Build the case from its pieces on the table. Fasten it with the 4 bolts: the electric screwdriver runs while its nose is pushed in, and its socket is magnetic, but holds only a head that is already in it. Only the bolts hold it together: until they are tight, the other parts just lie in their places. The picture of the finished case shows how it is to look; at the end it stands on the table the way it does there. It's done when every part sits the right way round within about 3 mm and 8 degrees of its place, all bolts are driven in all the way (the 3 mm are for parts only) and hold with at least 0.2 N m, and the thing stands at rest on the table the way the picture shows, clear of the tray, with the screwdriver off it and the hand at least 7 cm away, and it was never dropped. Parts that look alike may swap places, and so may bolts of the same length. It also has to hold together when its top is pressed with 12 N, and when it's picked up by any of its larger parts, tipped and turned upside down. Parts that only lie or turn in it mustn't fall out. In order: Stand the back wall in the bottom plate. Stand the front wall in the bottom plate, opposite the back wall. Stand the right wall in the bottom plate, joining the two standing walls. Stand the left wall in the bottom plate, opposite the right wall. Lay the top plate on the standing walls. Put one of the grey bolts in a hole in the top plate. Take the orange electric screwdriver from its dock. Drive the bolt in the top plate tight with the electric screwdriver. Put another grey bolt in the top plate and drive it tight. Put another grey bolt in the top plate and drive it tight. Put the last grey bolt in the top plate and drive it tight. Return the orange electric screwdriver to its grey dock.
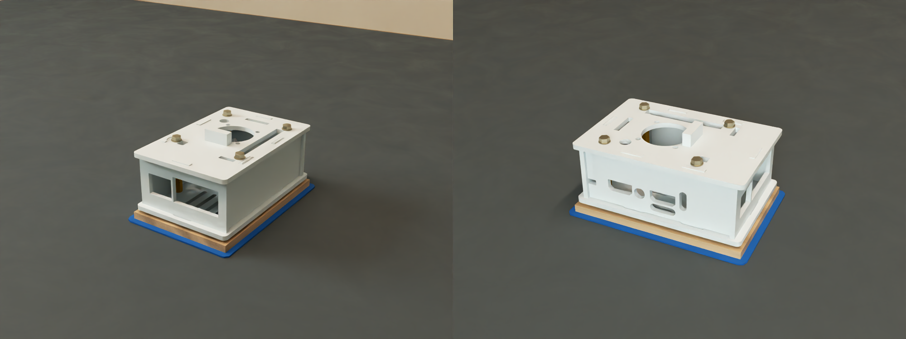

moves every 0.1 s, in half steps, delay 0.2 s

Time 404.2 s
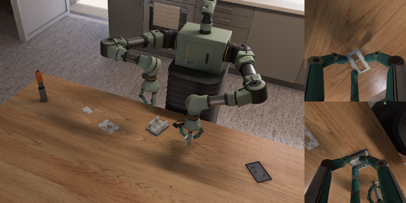C538 R508753578500600500600500493024t500480647i517510647m483510647e451695619 L562779536500600500427500568042t500532634i524485633m478485632e628696533

Lt500491496
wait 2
Lm500505499
Li496508497
hold
R501498502500498500500
R506496498499488498500 L501488504
R514494495498476497500 L500472507
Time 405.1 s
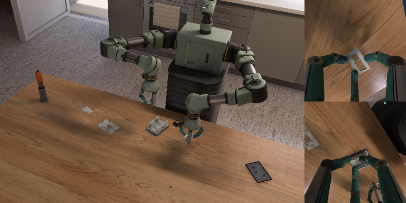C538 R508754578500600500600500493024t500480647i517510647m483510647e451695619 L561778536500600500427500568042t500532634i524485633m478485632e628695533

R525490490494454492500 L501450512500498500500
R537486487492432488500 L501432516501494502500
R546484483488414486500 L504420519501484504500m499505499
R553484478485402486500t500499500i501501500m499501500 L503418522503472508500
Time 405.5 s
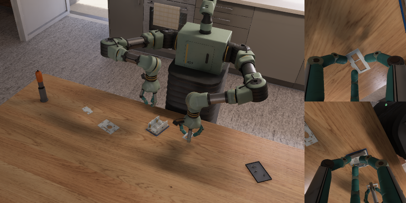C538 R509753577502600499600498502024t500480647i517510647m483510647e452695618 L561775537500600500427500568042t500532634i524485633m478485632e628693534

R557484478483394485500 L503426522505456511500i497507497
R557484478480392485500 L502440521509442513500
R560484478475390485500 L501458519513426515500t500491495
R560484478474392486500t500499500i501500500m499500500 L501474519520414518500
